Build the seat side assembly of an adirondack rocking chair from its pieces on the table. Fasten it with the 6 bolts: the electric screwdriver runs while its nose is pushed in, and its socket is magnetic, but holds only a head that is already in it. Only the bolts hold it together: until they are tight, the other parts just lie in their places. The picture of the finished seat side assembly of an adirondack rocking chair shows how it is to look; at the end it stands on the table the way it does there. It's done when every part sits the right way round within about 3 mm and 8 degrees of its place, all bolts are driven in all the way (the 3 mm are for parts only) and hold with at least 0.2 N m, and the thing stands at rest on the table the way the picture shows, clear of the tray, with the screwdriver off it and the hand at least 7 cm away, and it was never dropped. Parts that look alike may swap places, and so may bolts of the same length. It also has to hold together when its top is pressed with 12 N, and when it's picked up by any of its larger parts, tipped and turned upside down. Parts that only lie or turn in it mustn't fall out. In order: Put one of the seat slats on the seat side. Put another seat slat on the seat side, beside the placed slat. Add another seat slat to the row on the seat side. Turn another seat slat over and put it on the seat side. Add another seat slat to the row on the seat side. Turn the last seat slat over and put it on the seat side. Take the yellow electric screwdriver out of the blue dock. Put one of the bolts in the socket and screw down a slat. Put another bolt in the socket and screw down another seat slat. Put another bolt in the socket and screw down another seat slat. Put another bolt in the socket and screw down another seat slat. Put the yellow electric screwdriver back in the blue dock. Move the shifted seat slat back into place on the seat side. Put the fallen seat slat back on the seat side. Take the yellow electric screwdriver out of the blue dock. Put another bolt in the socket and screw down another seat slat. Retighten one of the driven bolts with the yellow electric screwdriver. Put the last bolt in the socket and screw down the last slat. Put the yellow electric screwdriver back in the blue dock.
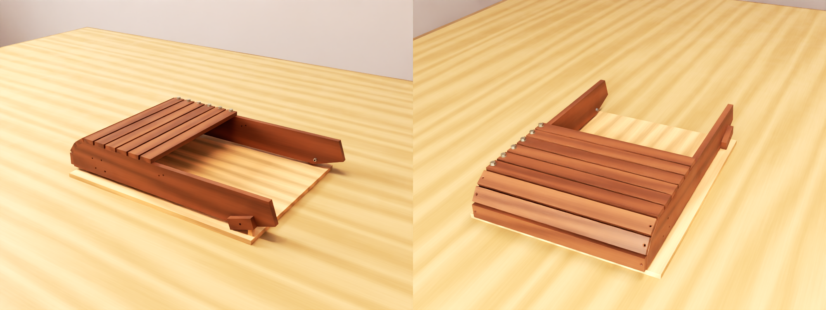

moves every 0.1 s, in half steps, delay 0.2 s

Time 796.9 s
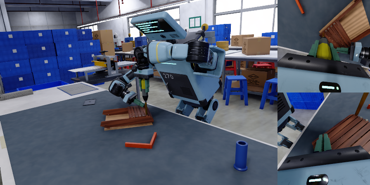C516 R503614570580550466460500408004e460593665 L505579532499600499433500574033e568525485

hold
hold
hold
hold
hold
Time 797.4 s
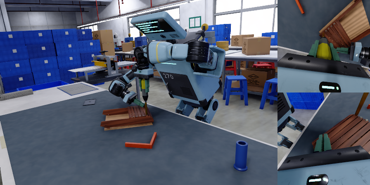C516 R503614570580550466460500408004e460593665 L505579532499600499433500574033e568525485

hold
hold
hold
hold
hold
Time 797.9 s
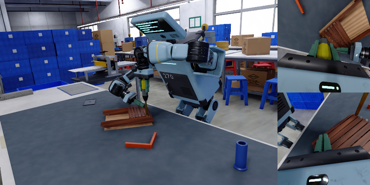C516 R503614570580550466460500408004e460593665 L505579532499600499433500574033e568525485

hold
hold
hold
hold
hold
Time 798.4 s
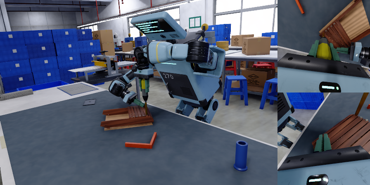C516 R503614570580550466460500408004e460593665 L505579532499600499433500574033e568525485

hold
R502506500
R504504499
hold
hold
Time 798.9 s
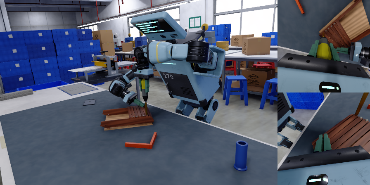C516 R503614570580550466460500408004e460593665 L505579532499600499433500574033e568525485

hold
hold
hold
hold
hold
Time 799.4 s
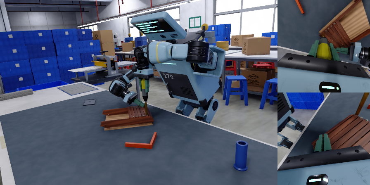C516 R503613570580550466460500408004e460593665 L505579532499600500433500574033e568525485

hold
hold
hold
hold
hold
